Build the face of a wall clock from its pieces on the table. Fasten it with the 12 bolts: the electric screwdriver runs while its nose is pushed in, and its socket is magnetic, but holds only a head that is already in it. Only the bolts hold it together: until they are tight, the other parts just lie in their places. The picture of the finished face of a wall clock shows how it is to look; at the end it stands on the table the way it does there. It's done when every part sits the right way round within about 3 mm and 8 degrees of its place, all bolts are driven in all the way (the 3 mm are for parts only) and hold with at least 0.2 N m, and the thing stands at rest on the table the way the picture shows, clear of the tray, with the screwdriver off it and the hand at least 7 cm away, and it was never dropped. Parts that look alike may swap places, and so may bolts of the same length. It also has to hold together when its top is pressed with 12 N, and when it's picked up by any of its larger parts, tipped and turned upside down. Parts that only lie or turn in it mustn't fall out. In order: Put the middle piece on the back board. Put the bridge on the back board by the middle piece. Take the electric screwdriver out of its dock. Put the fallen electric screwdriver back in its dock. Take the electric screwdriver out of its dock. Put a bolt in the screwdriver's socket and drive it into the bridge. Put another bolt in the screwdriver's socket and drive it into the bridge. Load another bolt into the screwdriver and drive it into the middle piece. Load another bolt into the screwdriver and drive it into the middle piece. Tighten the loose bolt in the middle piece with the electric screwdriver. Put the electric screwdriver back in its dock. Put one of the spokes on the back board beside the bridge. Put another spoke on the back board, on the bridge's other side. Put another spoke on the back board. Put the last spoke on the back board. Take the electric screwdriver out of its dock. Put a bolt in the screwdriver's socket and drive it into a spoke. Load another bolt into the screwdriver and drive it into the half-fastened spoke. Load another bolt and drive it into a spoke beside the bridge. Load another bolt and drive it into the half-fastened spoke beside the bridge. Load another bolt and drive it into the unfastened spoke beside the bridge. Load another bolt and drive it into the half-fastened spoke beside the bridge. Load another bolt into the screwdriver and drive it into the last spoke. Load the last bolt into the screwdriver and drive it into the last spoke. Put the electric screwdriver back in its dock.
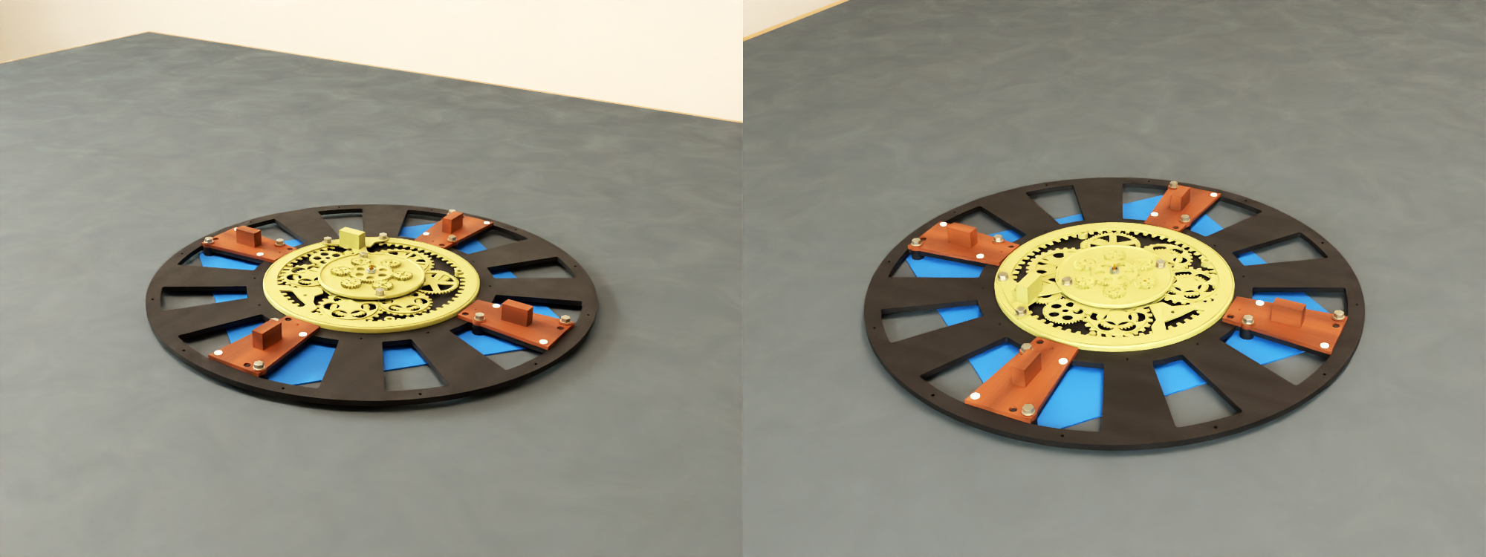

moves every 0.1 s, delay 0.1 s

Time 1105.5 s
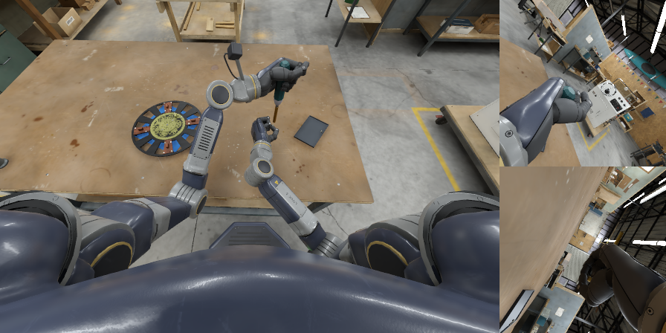C564 R523623354571521567431500573000t518541605i519553607m507545563r490543556l478542551e555630246 L538572349596503473473504404000t535434601i520459565m505461566r491466561l478467559e455621283 E500564

hold
Lt499498500
L499499499501500501500
Ll500492492
Lr498490493
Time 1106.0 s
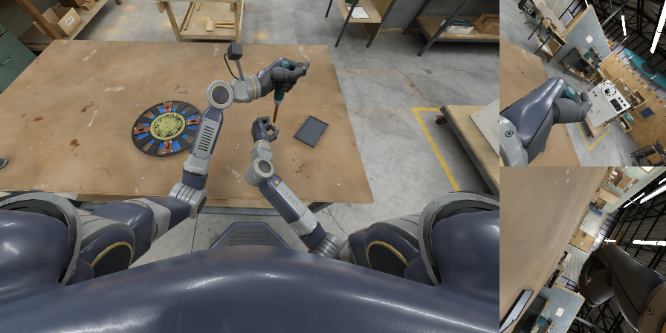C564 R523623354571521567431500572000t518541606i519553607m507545563r490543556l478542551e555630246 L538572349596504473473504404000t535435602i520459565m505461566r491466561l478468558e455621283 E500564

hold
Lm501494490
Lt500498498
Lr499489494
Ll501492492
Lt499498498m500494490
hold
hold
Lr499489494
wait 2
L499499498500502501500t499499499
L498499497500505501500m499494490
L497499495500510500500t499499500
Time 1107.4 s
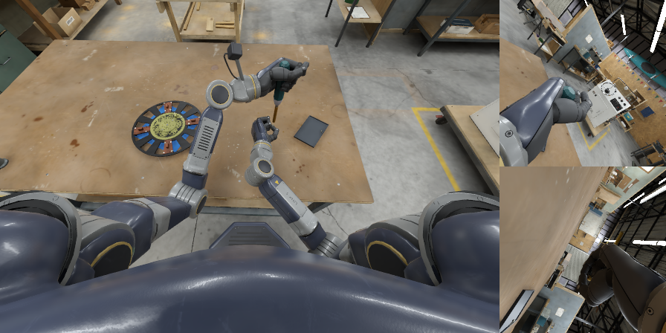C564 R523623354571521567431500572000t518541606i519553607m507545563r490543556l478542551e555630246 L538572349596504472472504404000t534434601i520459565m506461566r491466561l478468558e455621283 E500564

L496499492500516500500
L495498491501520501500
L494498490501521501500t500498499
L495498491500517501500
L497498494500512500500
